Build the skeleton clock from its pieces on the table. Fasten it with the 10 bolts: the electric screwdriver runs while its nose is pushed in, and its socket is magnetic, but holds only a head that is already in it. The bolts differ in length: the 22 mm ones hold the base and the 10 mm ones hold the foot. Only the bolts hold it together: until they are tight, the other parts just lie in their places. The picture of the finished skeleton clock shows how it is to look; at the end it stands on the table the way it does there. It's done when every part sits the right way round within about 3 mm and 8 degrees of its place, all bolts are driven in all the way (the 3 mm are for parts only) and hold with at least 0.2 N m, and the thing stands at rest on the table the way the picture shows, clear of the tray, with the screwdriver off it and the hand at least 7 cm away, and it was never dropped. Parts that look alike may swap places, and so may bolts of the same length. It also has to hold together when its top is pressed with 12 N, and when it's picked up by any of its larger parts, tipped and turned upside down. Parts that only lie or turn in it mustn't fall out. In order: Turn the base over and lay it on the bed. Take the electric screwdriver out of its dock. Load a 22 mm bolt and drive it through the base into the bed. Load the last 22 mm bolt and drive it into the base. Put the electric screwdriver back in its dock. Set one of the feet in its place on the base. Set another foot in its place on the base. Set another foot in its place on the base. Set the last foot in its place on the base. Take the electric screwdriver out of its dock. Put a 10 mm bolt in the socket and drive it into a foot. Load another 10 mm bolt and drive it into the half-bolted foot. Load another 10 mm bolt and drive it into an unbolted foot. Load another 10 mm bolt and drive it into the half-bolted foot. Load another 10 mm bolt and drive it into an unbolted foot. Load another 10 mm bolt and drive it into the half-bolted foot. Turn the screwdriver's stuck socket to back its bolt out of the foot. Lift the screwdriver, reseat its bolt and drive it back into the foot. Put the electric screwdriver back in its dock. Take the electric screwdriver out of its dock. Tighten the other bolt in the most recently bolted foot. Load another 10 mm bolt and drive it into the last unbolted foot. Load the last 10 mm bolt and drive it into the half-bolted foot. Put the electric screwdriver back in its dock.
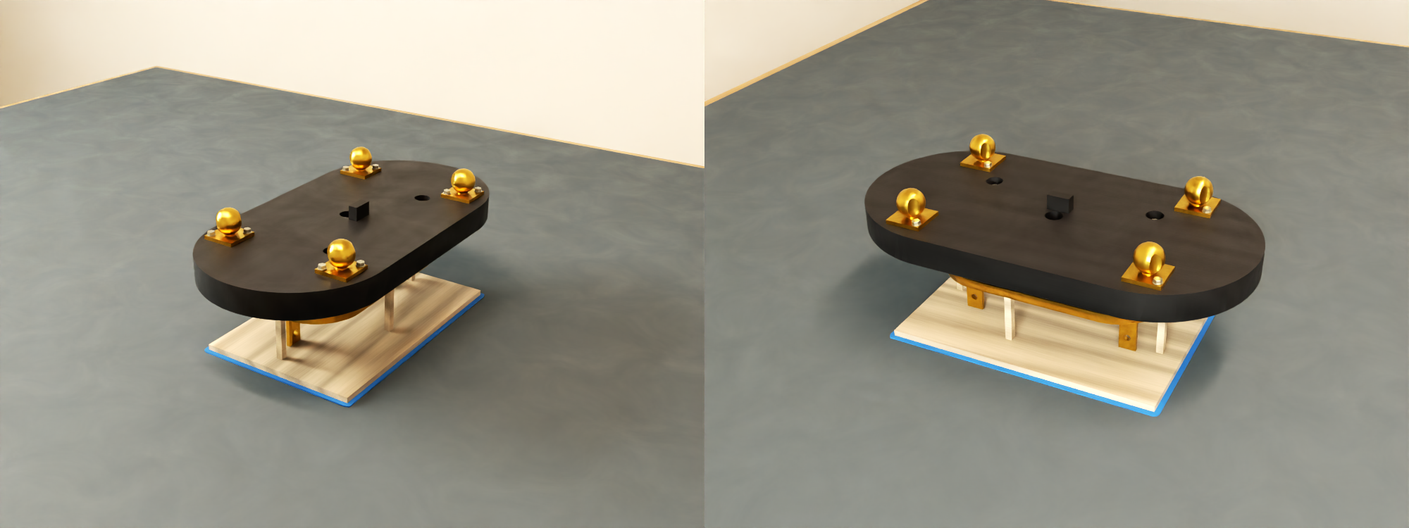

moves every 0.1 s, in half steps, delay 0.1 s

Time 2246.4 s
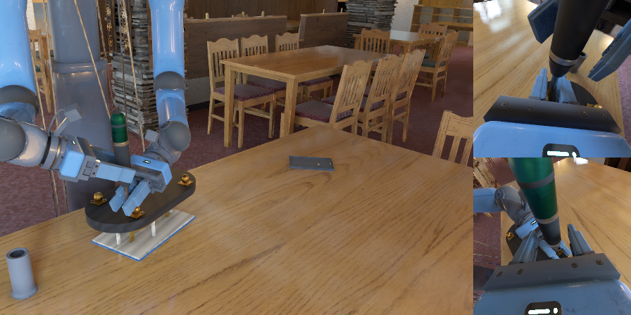C523 R448587452580541543545505411059e373570501 L444607446460539417409496542022e454573572

hold
hold
hold
hold
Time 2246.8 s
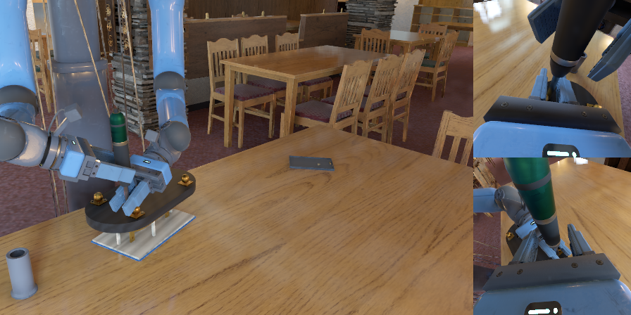C523 R448587452580541543545505411059e373570501 L444607446460539417409496542022e454573572

hold
hold
hold
hold
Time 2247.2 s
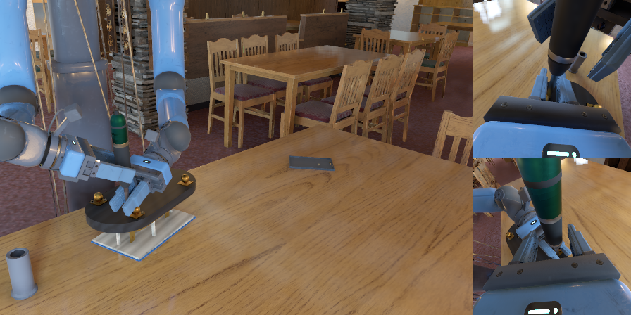C523 R448587452580541543545505411059e373570501 L444607446460539417409496542022e454573572

hold
hold
hold
hold
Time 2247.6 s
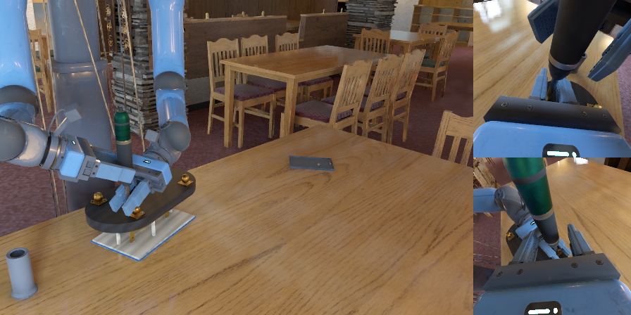C523 R448587452580541543545505411059e373570501 L444607446460539417409496542022e454573572

hold
hold
hold
hold
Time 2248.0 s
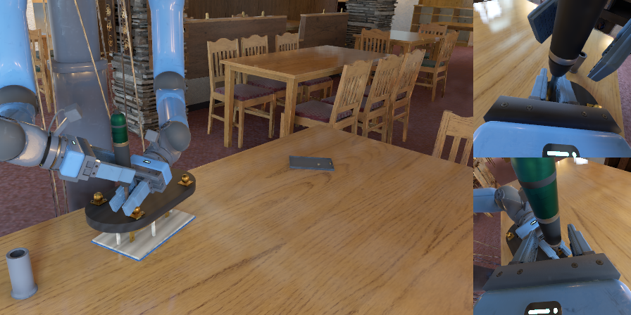C523 R448587452580541543545505411059e373570501 L444607446460539417409496542022e454573572

hold
hold
hold
hold
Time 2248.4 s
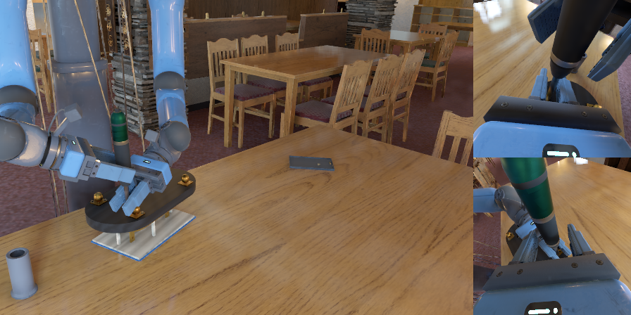C523 R448587452580541543545505411059e373570501 L444607446460539417409496542022e454573572

hold
hold
hold
hold
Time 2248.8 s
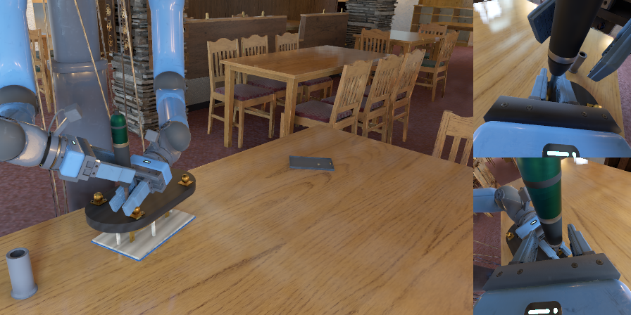C523 R448587452580541543545505411059e373570501 L444607446460539417409496542022e454573572

hold
hold
hold
hold
hold
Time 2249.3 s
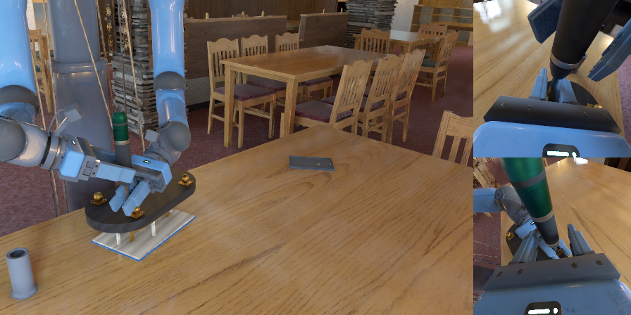C523 R448587452580541543545505411059e373570501 L444607446460539417409496542022e454573572

hold
hold
hold
hold
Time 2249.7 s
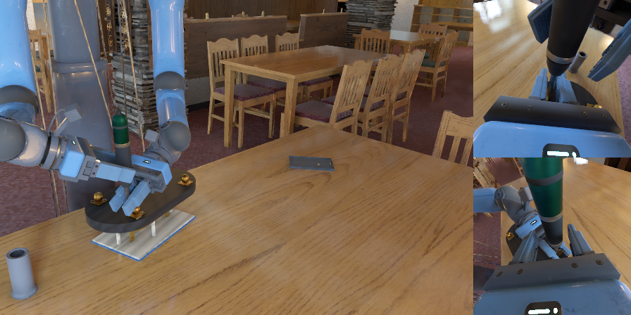C523 R448587452580541543545505411059e373570501 L444607446460539417409496542022e454573572

hold
hold
hold
hold
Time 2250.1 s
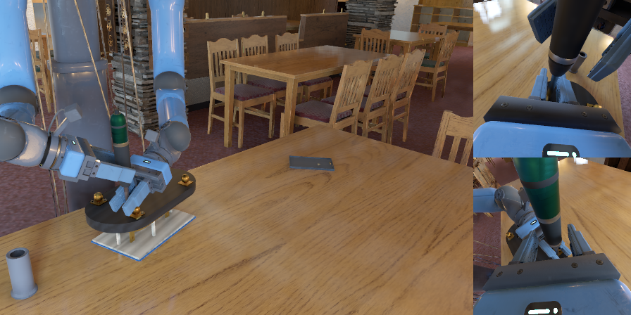C523 R448587452580541543545505411059e373570501 L444607446460539417409496542022e454573572

hold
hold
hold
hold
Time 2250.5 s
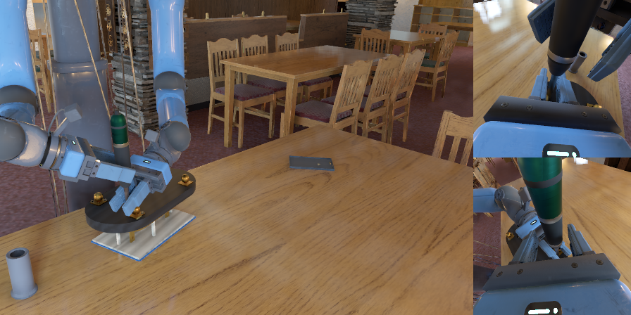C523 R448587452580541543545505411059e373570501 L444607446460539417409496542022e454573572

hold
hold
R502500502500500502500 L496500503500512502500
R502500502501500504500 L494500503500524502500
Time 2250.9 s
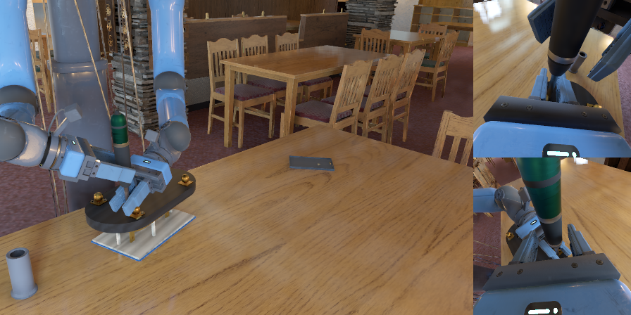C523 R448588452580541543545505411059e373570501 L443607446459539418410496543022e454573572

R504498499501500504500 L494500503501530504500
R504498499501500504500 L494500503501532504500
R504500499501500504500 L492500503501532504500
R504500499501500504500 L493498505501532504500
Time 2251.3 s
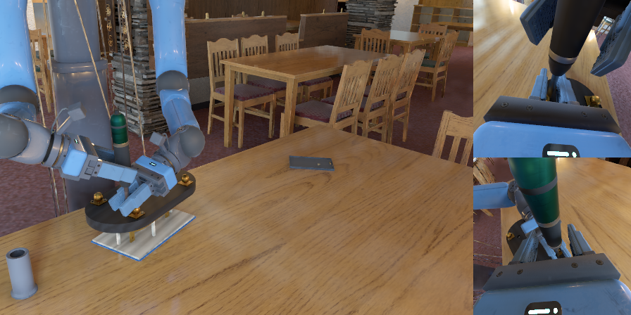C523 R449587452579544543545507411059e373569501 L442607447441537429422493562022e457571565

L493498507501532504500
R500498502 L493498505501532504500
L493500505501532504500
L493500507500532502500
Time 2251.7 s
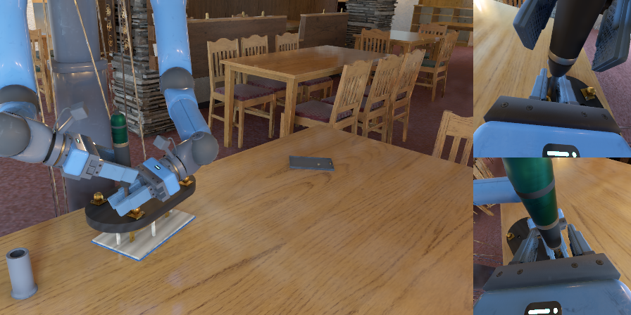C523 R449587452578545543545508411059e374569500 L441607448424535445439492579022e461567555

L493498507500532502500
L495498507501532504500
L499498506502522502500
hold
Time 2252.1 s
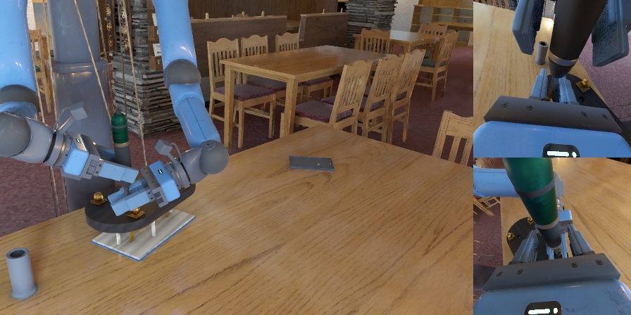C523 R449587452578545543545508411059e374569500 L439607449413533464459490591022e466559542

L498500502
hold
hold
hold
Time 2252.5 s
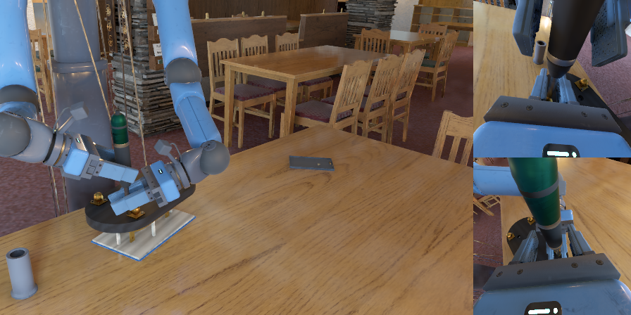C523 R449587452578545543545508411059e374569500 L439607449412534466460490591022e467558540

hold
hold
hold
hold
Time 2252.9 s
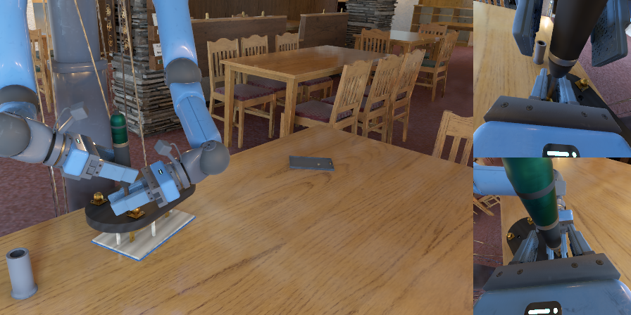C523 R449587452578545543545508411059e374569500 L439607449412534466460490591022e467558540

hold
hold
hold
hold
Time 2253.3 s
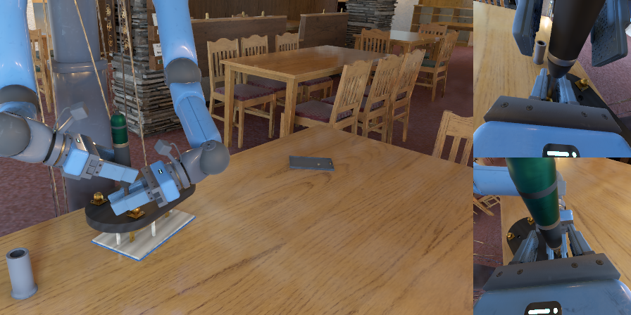C523 R449587452578545543545508411059e374569500 L439607449412534466460490591022e467558540

hold
hold
hold
hold
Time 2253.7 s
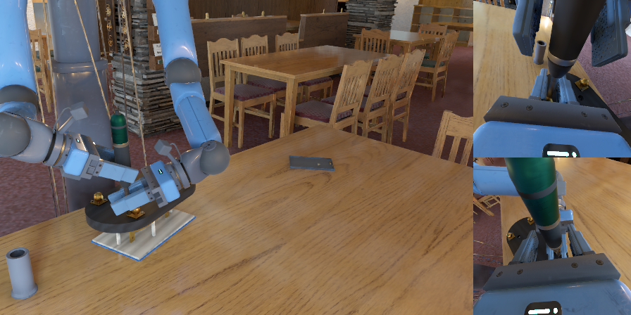C523 R449587452578545543545508411059e374569500 L439607449412534466460490591022e467558540

hold
hold
L500500500500500500478
hold
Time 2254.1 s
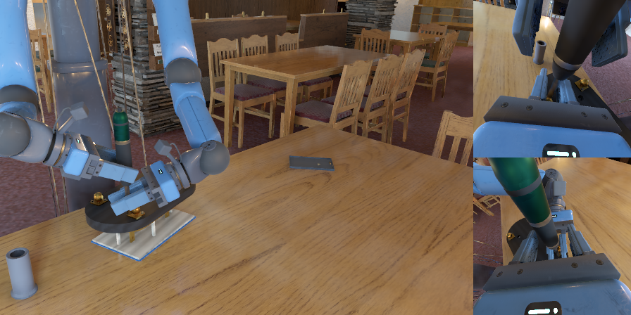C523 R449587452578545543545508411059e374569500 L439607449412534466460490591022e467558540

L500498500
hold
hold
hold
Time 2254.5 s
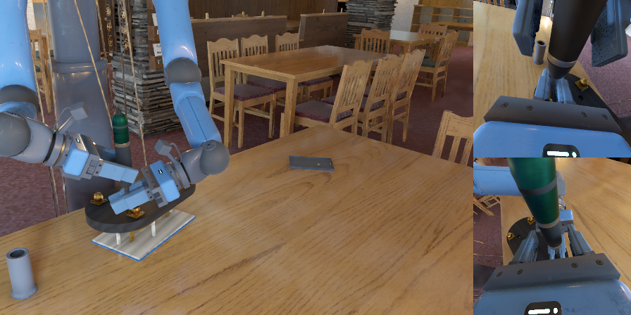C523 R449587452578545543545508411059e374569500 L439607449412534466460490591014e467558540

hold
hold
hold
hold
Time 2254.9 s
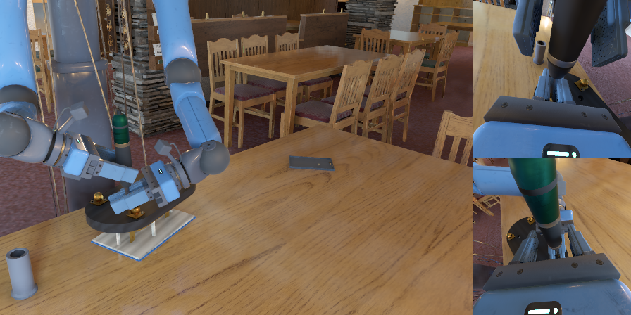C523 R449587452578545543545508411059e374569500 L439607449412534466460490591014e467558540

hold
L502500498498494500500
L502500498498488500500
L504500497500486500500
L504498497500486500500
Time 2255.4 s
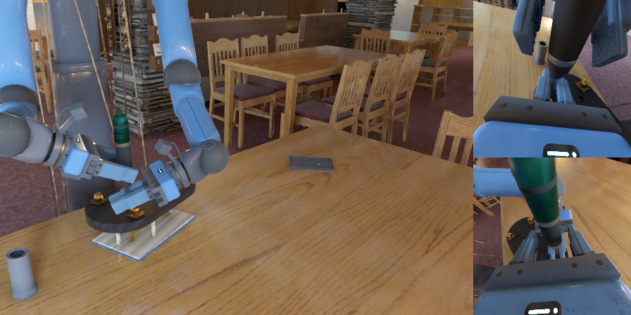C523 R449587452578545543545508411059e374569500 L439607449414534462456491590014e466560542

L504500499500486500500
L504500499500488500500
L504500499500488500500
L504500499500486498500
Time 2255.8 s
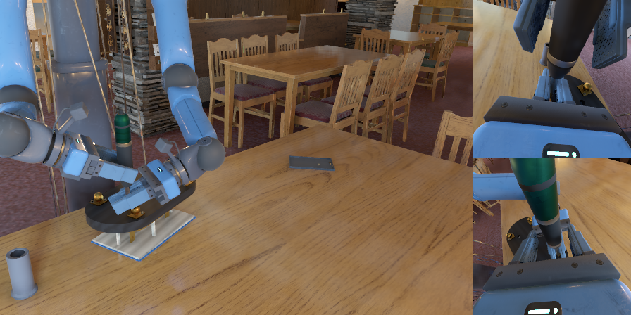C523 R449587452578545543545508411059e374569500 L440607448418533453448490585014e464563548

L504500497502486498500
L506500497502486500500
L506500497500486500500
L504500499500486498500
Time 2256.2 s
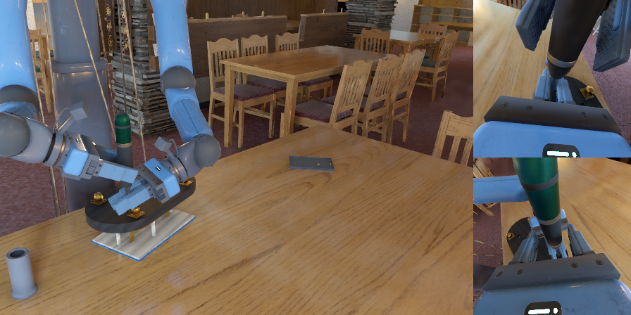C523 R449587452578545543545508411059e374569500 L440607448424534445439490579014e462566553

L506500499500486498500
L506500499500486500500
L506500499500486500500
L506500499502488500500
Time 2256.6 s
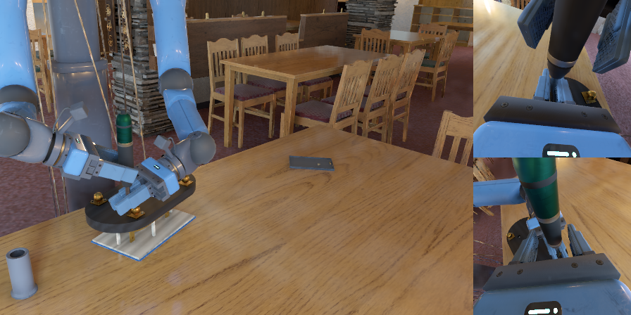C523 R449587452578545543545508411059e374569500 L441607447430534437431491572014e460568558

L506500499502488500500
L506498499500486498500
L506498501500486498500
L506498501500486500500
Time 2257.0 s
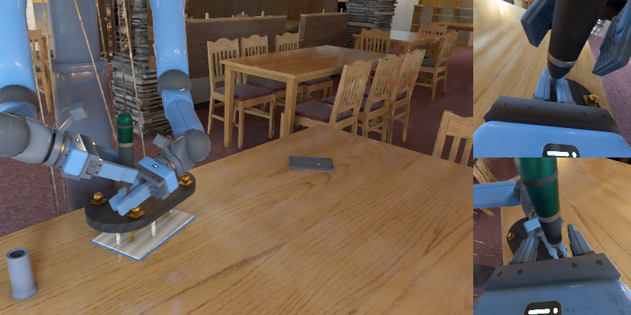C523 R449587452578545543545508411059e374569500 L442607446437534431424491564014e458570562

L506500501502486500500
L506500501502486498500
L506500501500486500500
L506500501500486500500
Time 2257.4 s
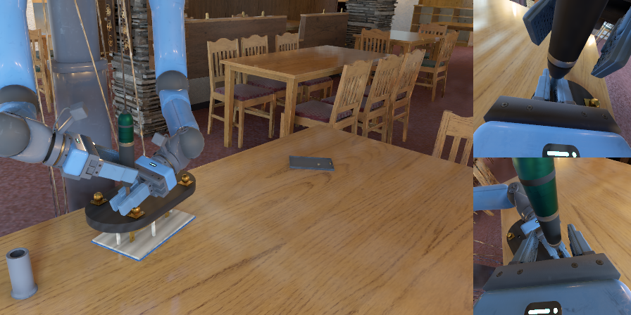C523 R449587452578545543545508411059e374569500 L443607446445535424418491556014e456571566

L504500499500486500500
L504500499500486500500
L504500501500486500500
L504500499500488502500
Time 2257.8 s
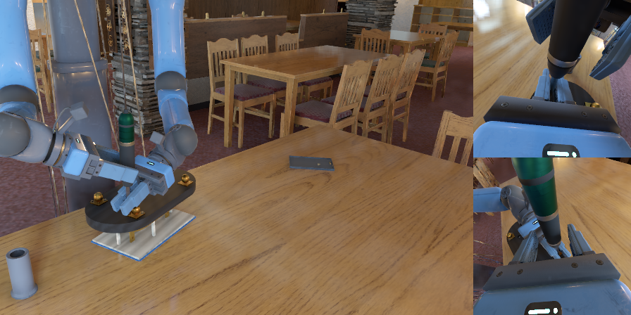C523 R449587452578545543545508411059e374569500 L443607446453535419412491547014e455572570

hold
L500500502500498500500
hold
hold
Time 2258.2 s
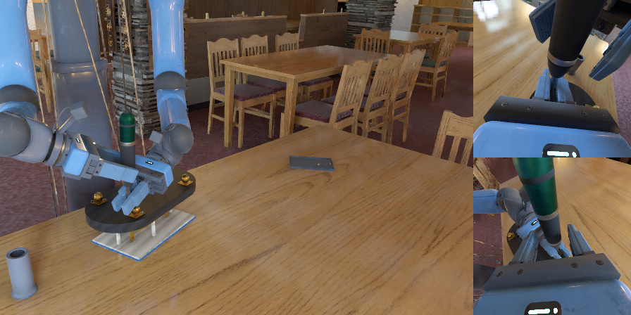C523 R449587452578545543545508411059e374569500 L444607446458536416409491542014e454572572

hold
hold
hold
hold
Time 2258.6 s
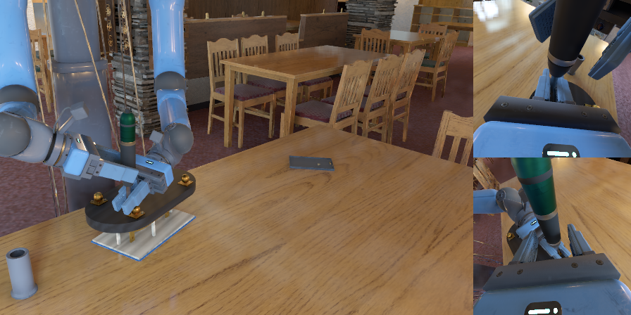C523 R450587452578545543545508411059e374569500 L444607446458536417410491542014e454573572

hold
hold
hold
hold
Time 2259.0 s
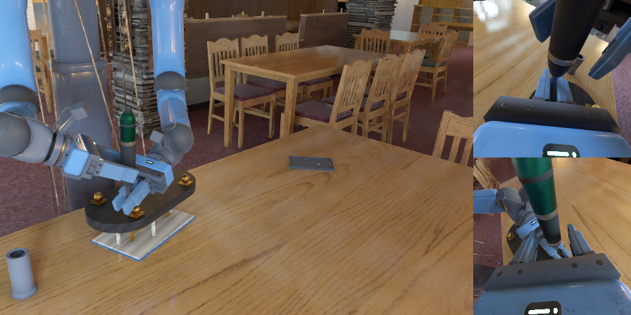C523 R450587452578545543545508411059e374569500 L444607446458536417410491542014e454573572

hold
hold
hold
hold
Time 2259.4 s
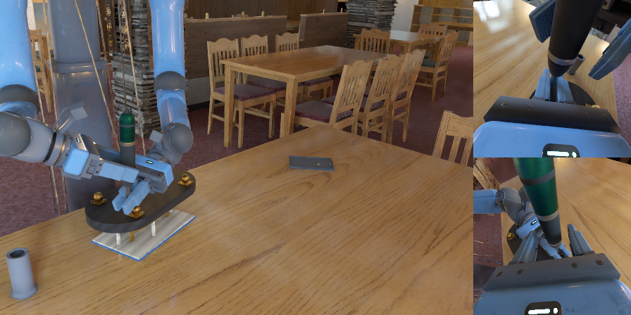C523 R449587452578545543545508411059e374569500 L444607446458536416409491541014e454573572

hold
hold
hold
hold
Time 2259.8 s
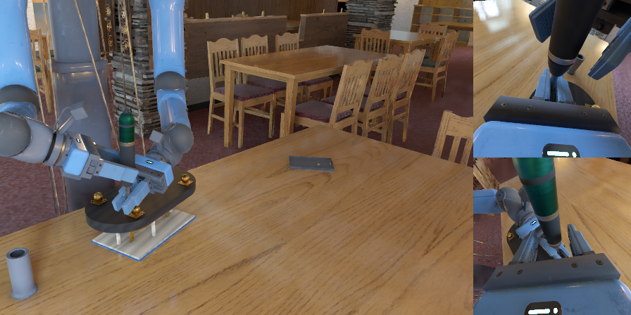C523 R449587452578545543545508411059e374569500 L444607446458536417409491541014e454573572

hold
hold
hold
hold
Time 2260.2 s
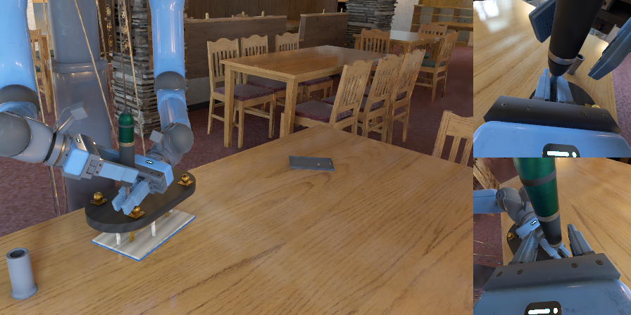C523 R449587452578545543545508411059e374569500 L444607446458536417410491542014e454573572

hold
hold
hold
hold
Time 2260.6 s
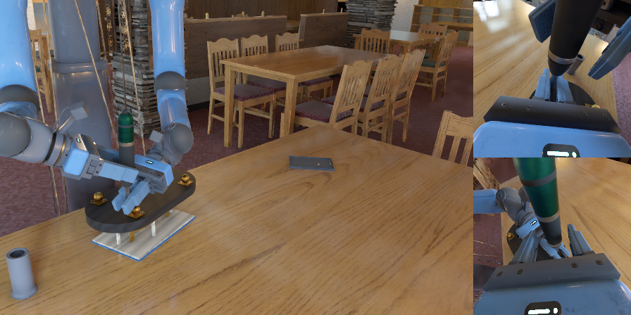C523 R449587452578545543545508411059e374569500 L444607446458536417410491542014e454573572

hold
hold
hold
hold
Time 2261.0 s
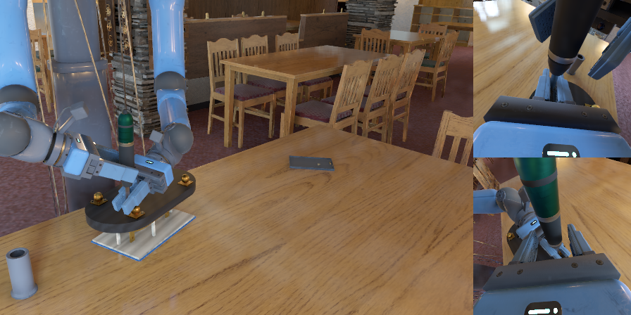C523 R449587452578545543545508411059e374569500 L444607446458536417410491542014e454573572

hold
L497502496
hold
hold
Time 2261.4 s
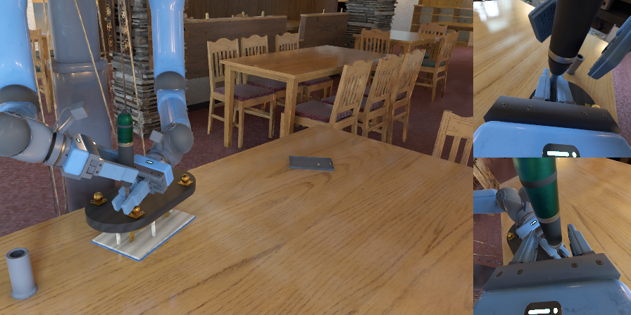C523 R449587452578545543545508411059e374569500 L444607446458536417410491542014e454573572

hold
hold
hold
hold
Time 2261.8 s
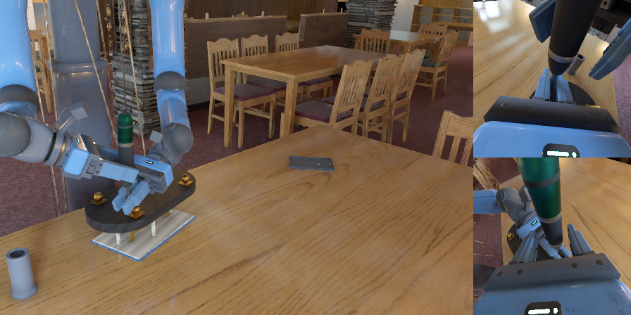C523 R449587452578545543545508411059e374569500 L444607446458536416409491541014e454573572

hold
hold
hold
hold
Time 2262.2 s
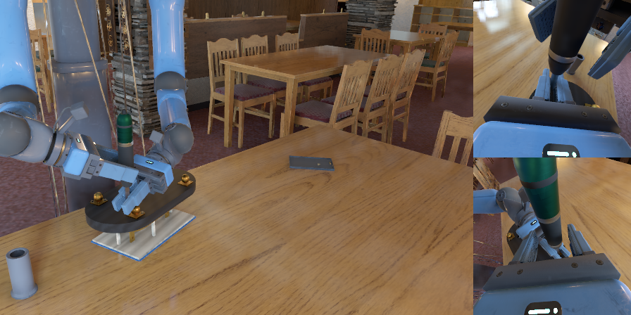C523 R449587452578545543545508411059e374569500 L444607446458536417410491542014e454573572

hold
hold
hold
hold
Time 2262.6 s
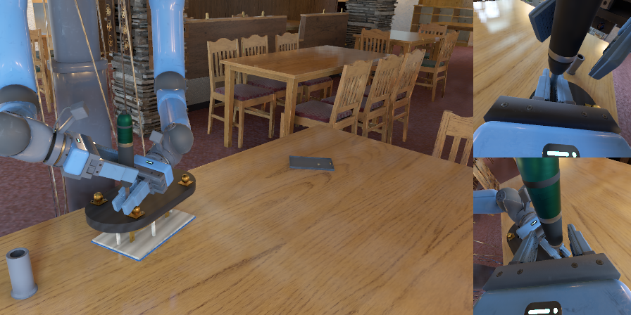C523 R450587452578545543545508411059e374569500 L444607446458536416409491541014e454572572

hold
hold
hold
hold
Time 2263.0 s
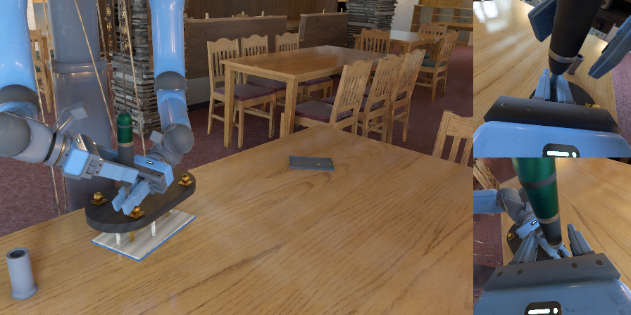C523 R450587452578545543545508411059e374569500 L444607446458536417410491542014e454573572

hold
hold
hold
hold
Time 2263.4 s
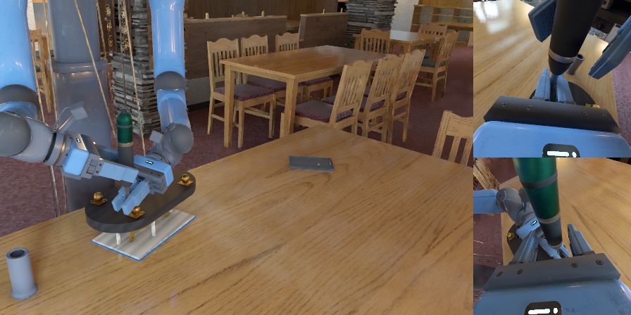C523 R449587452578545543545508411059e374569500 L444607446458535417410491542014e454572572

hold
L498500498500500500514
L498500498500500500508
hold
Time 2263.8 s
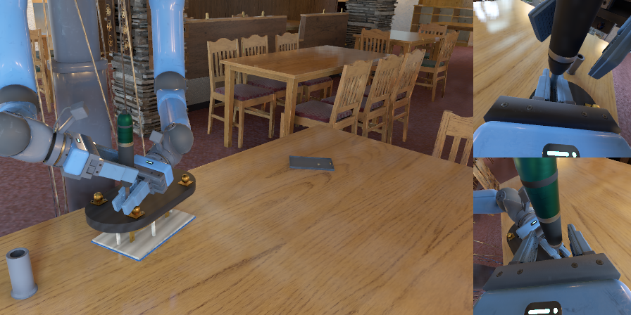C523 R449587452578545543545508411059e374569500 L444607447458536417410491542014e454573572

hold
hold
hold
hold
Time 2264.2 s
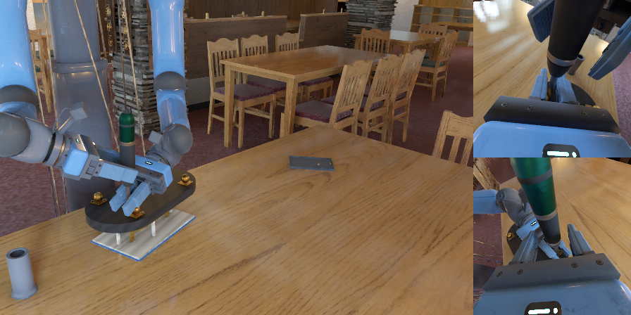C523 R449587452578545543545508411059e374569500 L444607446458536417410491542022e454572572

R500500500
hold
hold
hold
